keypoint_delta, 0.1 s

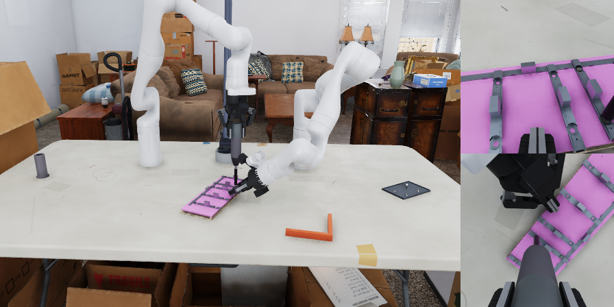R 21 356 1252, -1 100 0, -97 -1 -24, 38. L 16 546 1175, -66 60 45, 57 0 82, 0. Camera 585, 0 33 94, 100 0 0

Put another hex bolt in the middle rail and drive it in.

R500489504490501498509501503 L500495500505502504499502496
